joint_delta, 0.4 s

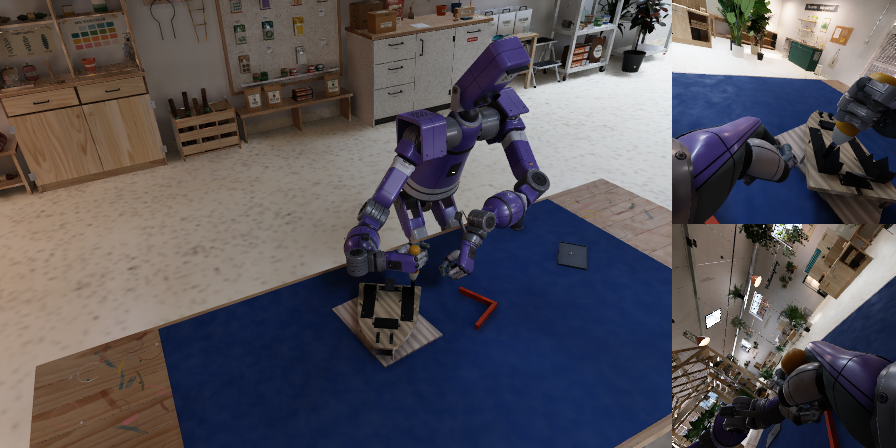R joints 35 42 29 67 126 -98 7, 416 -387 227, -16 99 5, 99 16 2, 0, tips 36 63 103, 19 35 70, 5 34 69, -9 32 64. L joints 88 -10 -85 72 43 -42 88, 435 -340 110, -33 -65 -69, -94 32 14, 0, tips 35 -65 102, 21 -42 64, 5 -40 64, -10 -38 58. Torso joints 409. Base. Camera 1391 -1126 1104, -77 34 -54, 44 90 -5

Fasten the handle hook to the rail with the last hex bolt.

R535510478451509492537500t499502499i500508487m500511492r499509490 Lt500499500i500500501m500500500r500500501 B500500500
